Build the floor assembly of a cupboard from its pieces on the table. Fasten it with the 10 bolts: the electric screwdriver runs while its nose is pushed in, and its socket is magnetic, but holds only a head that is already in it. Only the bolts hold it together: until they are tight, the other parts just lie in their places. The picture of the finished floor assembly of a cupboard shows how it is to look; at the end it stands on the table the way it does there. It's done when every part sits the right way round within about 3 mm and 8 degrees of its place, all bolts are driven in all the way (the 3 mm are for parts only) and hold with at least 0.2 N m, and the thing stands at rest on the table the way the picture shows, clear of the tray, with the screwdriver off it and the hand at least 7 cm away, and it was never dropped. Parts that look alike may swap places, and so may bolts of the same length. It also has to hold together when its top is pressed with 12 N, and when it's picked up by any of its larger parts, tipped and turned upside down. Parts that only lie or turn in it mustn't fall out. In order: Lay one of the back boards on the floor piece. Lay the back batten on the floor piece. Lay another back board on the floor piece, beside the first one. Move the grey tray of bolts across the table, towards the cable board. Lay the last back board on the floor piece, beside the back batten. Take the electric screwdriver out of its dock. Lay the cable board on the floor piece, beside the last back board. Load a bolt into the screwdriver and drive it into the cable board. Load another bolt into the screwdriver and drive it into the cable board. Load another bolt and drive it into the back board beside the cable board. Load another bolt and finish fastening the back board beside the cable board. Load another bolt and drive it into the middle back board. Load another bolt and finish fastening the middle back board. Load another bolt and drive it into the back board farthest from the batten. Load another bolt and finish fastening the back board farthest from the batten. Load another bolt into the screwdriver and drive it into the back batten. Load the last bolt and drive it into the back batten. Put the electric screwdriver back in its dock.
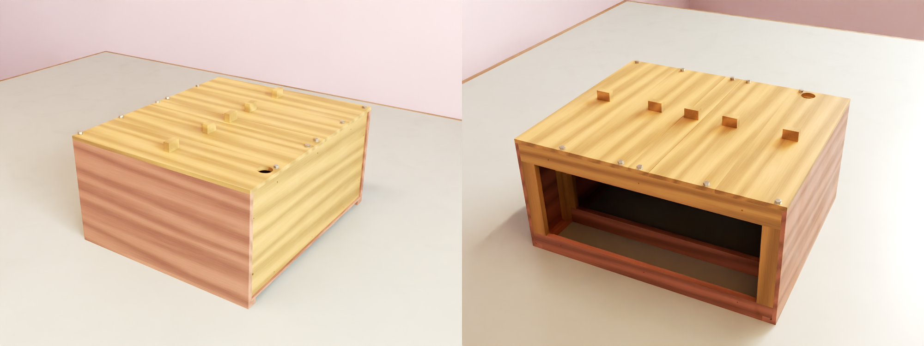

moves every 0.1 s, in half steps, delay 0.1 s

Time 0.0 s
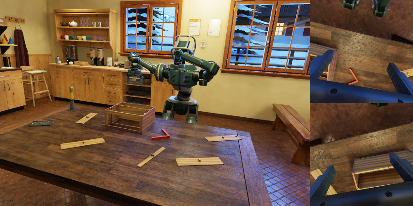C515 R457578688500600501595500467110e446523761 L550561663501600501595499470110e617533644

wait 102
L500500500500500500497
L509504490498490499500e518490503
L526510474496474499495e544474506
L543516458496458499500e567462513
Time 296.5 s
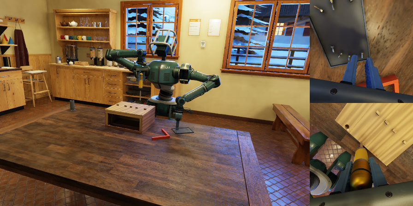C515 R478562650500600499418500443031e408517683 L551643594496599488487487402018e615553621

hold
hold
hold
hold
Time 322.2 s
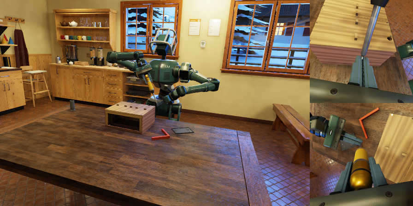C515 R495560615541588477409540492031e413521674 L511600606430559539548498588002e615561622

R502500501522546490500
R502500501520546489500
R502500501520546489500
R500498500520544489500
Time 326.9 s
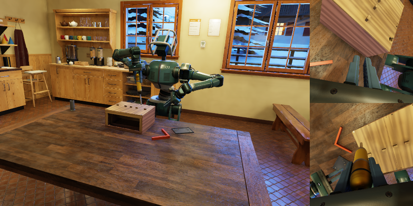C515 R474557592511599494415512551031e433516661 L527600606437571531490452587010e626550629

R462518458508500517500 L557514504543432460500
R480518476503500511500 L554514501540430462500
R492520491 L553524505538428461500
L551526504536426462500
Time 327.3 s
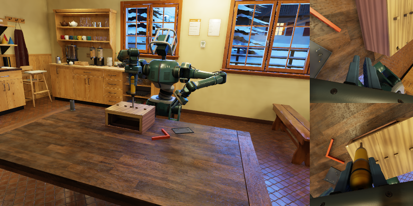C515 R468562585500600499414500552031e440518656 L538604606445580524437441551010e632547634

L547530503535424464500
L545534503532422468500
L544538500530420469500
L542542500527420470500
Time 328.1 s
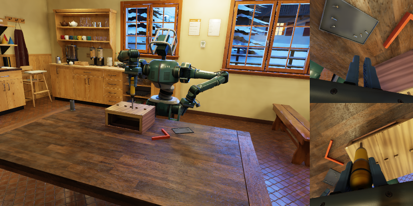C515 R468563585500600499414501552031e440518656 L558622606465593508427478435010e637549641

L537554502516414480500e503502505
L537554502514412481500
L537552500511414482503
L535552500508420486500
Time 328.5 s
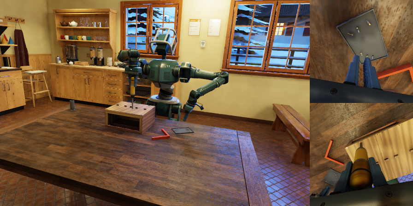C515 R468562585500600499414501552031e440518656 L567633607477597501479496402010e638550642

R500498500 L525546499503438488500
L512538501502466494496
L504524501501486498500
L500510500
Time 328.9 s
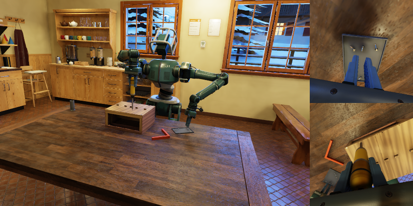C515 R468563585500600499414501552031e440518656 L572642607483599496516499401009e637552641

L500502500
hold
hold
hold
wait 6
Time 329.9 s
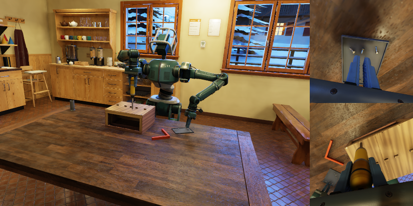C515 R468563585500600499414501552031e440518656 L572643607484599496517499401009e637552641

hold
hold
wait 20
R500508500 L500510500500502500500
R500522500 L501522498500504500500
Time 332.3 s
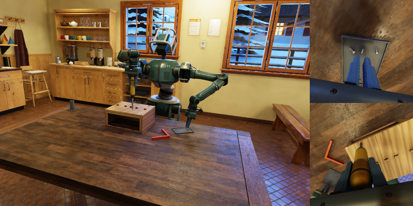C515 R468563585500600499414501552031e439518656 L572644607484599496516499401009e637553641

R500528500 L501524498
R500524500 L498520499
R500514500 L500516500
R500508500 L500514500
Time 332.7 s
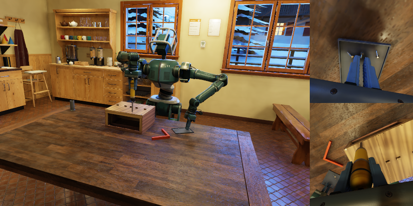C515 R468569584500600499414501552031e438520656 L572648607484599497515499401009e635554639

hold
hold
R500504500 L500504500
hold
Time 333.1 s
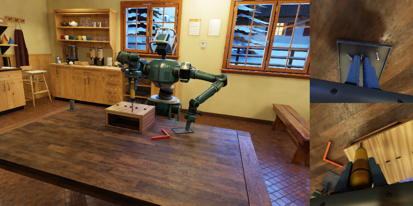C515 R468569585500600499414501552031e438520656 L572649607484599496515499401009e635554639

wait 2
R500502500 L500504500500500500492
R499500498
L498502499
R502500501
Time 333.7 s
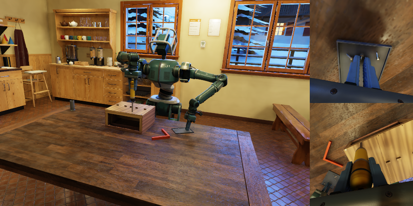C515 R468569584500600499414501552031e438520656 L572649607484599496515499401009e635554639

R503500503
R499502504
R496500501 L500502500500500500500
R497496497 L500502500
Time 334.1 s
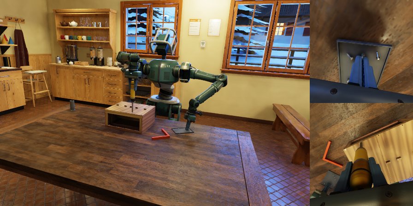C515 R468569585500600499414501552031e437520656 L571649607484599497515499401001e635554639

R499496496
R503498497
R504498499 L500498500
R504498501 L500486500
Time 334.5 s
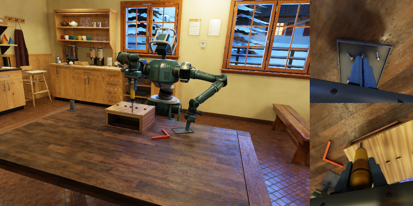C515 R468569584500600499414500552031e438520656 L571649607484599497515499401001e635554639

R503498503 L500474500
R501498502 L500470500
R500500500 L500474500
hold
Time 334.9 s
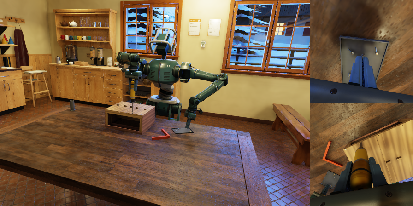C515 R468569585500600499414500552031e438520656 L571644607484599496515499401001e637553641

L499496502
R500498500
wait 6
R500500500
R500504500
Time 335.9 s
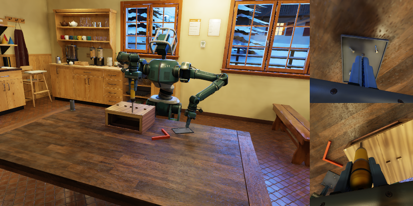C515 R468569585500600499414500552031e438520656 L571643607484599497515499401002e637553641

R500506500
R500506500
R499506502
R499508502
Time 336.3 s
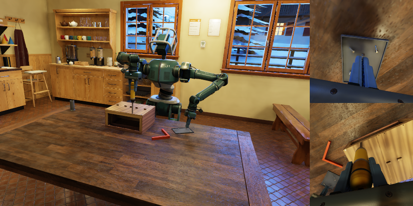C515 R468570585500600499414500552031e437521656 L571643607484599497515499401002e637553641

R498510501
R498510499
hold
R501510498
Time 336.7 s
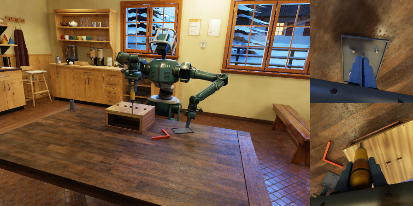C515 R468571585500600499414501552031e437521656 L571643607484599497515499401002e637553641

hold
R500512500
hold
R498510499
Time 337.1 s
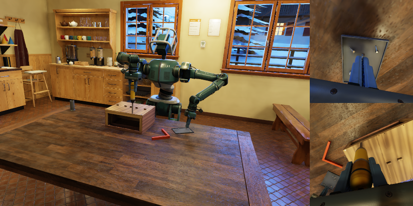C515 R468571585500600499414501552031e437521656 L571643607484599497515499401002e637553641

hold
R501512498
hold
hold
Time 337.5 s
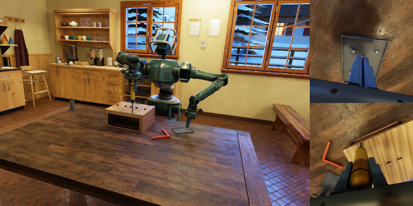C515 R468572585500600499414501552031e437521656 L571643607484599496515499401002e637553641

hold
hold
hold
hold
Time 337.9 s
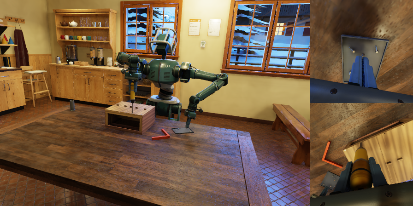C515 R468572585500600499414501552031e437521656 L571643607484599496515499401002e637553641

hold
hold
hold
hold
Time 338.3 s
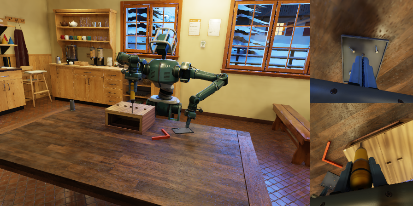C515 R468572585500600499414500552031e437521656 L571643607484599496515499401002e637553641

hold
R501510498
hold
R501512498
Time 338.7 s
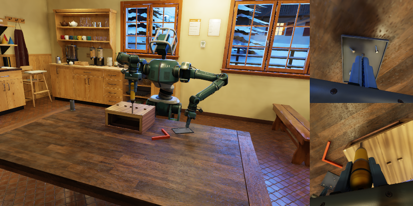C515 R468572585500600499414500552031e438521656 L571643607484599496515499401002e637553641

hold
hold
R498510499
hold
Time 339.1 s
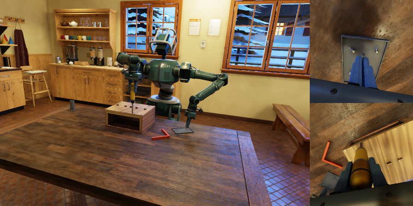C515 R468572585500600499414500552031e437522656 L571643607484599496515499401002e637553641

hold
R500512500
hold
hold
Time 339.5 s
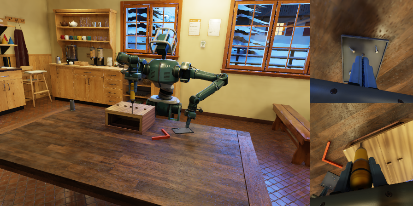C515 R468572585500600499414501552031e437522656 L571643607484599496515499401002e637553641

hold
hold
hold
hold
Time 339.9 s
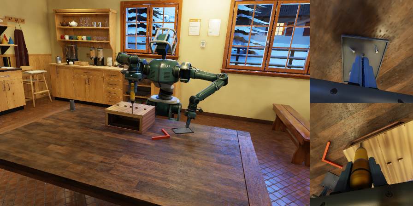C515 R468572585500600499414501552031e437522656 L571643607484599497515499401002e637553641

hold
hold
hold
hold
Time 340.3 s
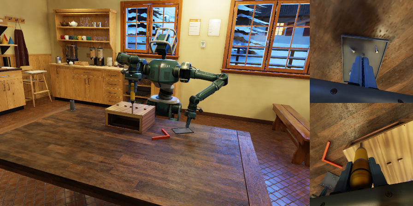C515 R468572585500600499414501551031e437522656 L571643607484599497515499401002e637553641

hold
R500506500
R500504500
R500502500
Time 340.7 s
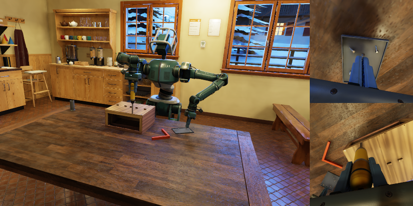C515 R468572585500600499414501552031e437521656 L571643607484599497515499401002e637553641

R500500500
R500500500
hold
hold
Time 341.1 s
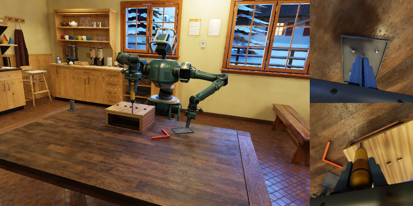C515 R468572585500600499414501552031e437521656 L571643607484599497515499401002e637553641

hold
hold
hold
hold
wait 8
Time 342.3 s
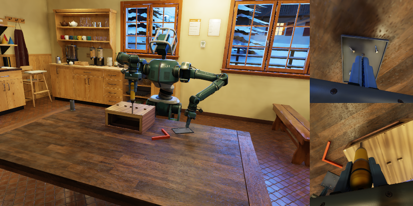C515 R468572585500600499414501552031e437521656 L571643607484599497515499401002e637553641

hold
hold
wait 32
R493502502497500495500 L494496500499512502500
R485502510495500488500 L483488501497528503500
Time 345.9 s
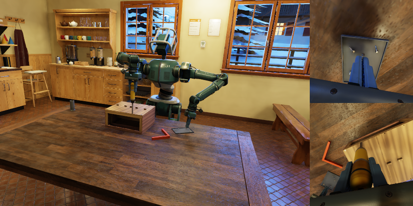C515 R468572585500600499414501552031e436521657 L571643607484599497514499401002e637553641

R470504516489500480500 L472480504496544505500
R460508522485500473500 L465474507494560507500
R455512525484500468500 L458470509491574510500e489490487
R455514525485500466500 L452466509488582513500
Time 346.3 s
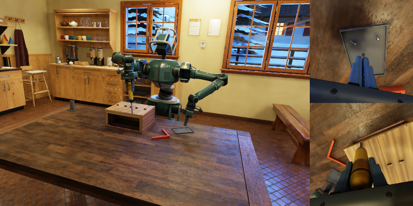C515 R461572589517598489416520551031e418524667 L565638607479598500477495403002e635552639

R460516522485500471500 L452466507487584515500
R467518520488500476500 L455466506485586516500
R478512512492500483500 L455464504482586518500
R486504506496498491500 L457464506482586520500e488492484
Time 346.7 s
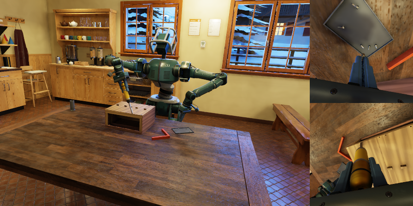C515 R453574594537590478423543547031e405531678 L554631608470595506426480435002e633551636

R495494503501498496500 L457462504479586521500
R498482501 L458462500477584522500
R503466503 L456464500476584524500
R508458502 L457468498474582526500
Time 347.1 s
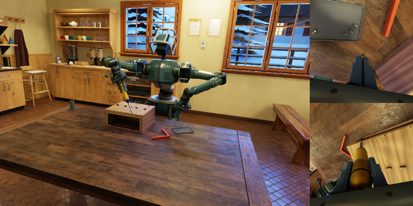C515 R451573594540589478424545547031e405531678 L544622609461591513408462494002e630550632

R518456509 L456468496471582527500
R534460518 L456468494469580529500e480498482
R550464529 L456468494468578530500
R559464534 L454468493466578532500
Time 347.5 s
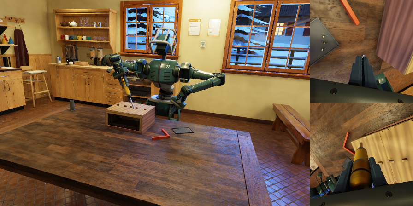C515 R457564597540589478424545547031e406527679 L534615609453586520432450554002e626550628

R564466537e506470508 L453470491466576532500
R567468536 L451470488463576533500
R568470538 L451470488461574535500
R568472540 L449470489460572536500
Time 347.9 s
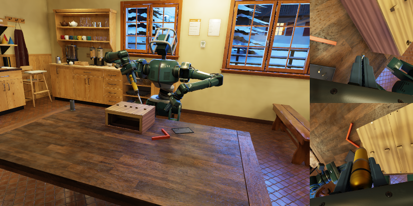C515 R471558605540589478424545547031e407521680 L523608608446580527485460590002e620553624

R564472539498500499500 L451470490463566535500
R560474536 L454472493466556532500e470508481
R554478530e516476494 L462478495472544525500
R547486524 L470484496477534521500
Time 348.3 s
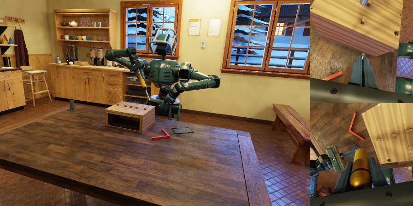C515 R484553613539589477424545546031e410516680 L514602607441574532535487593002e613555620

R535494514 L480488496484522514500
R525510507
R513508499
L500500500500500500500
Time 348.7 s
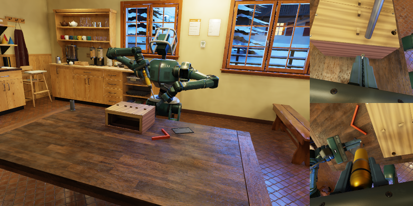C515 R491552615540589477424546546031e412514678 L511600606440573533547499588002e612555619

R500500500
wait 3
R499498502
hold
hold
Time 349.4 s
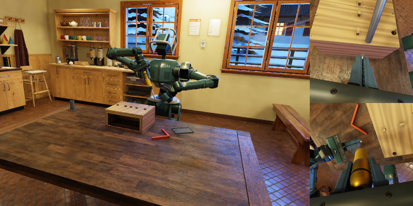C515 R491553615540589477424546546031e412514678 L510600606440573533547499588002e612555619

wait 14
R502500499
R507512496
R512524495
R512526493
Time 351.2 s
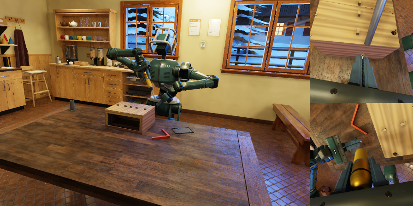C515 R493556615540589478424546547031e413515677 L511600606440573533547499588002e612555619

R510522493
R510514495 L502498501
R507510498498496501500
R502504499490480505500
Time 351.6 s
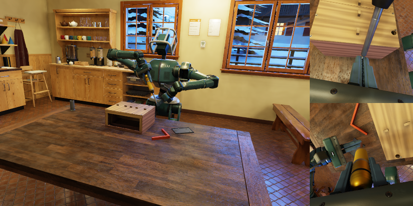C515 R495559613540589477423546545031e414516675 L511600606440573533547499588002e612555620

R498502499483462508500 L498498501
R498500499480456511500
R501500498478454510500
R502500499478454510500
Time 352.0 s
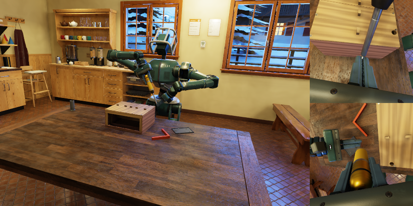C515 R495560614540589478411543514031e413519674 L511600606440573533547499588002e612555619

R501500498478454510500
R500500500478454510500
R500498500478454510500
R500498500478454510500
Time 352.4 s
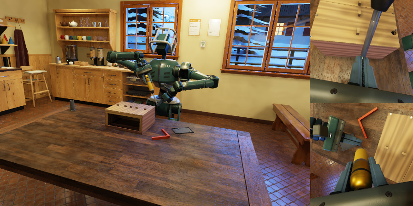C515 R495560615540589478409535477031e413521673 L511600606440573533547499588002e612555619

R500498500478454510500e498504499
R500498500478456510500
R500498500481460509500
R501500498488474505500
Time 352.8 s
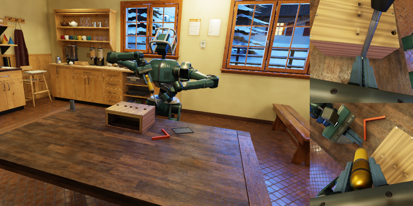C515 R495560616540589478420522444031e413523672 L511600606440573533547499588002e612555619

hold
R500498500
R499496502
hold
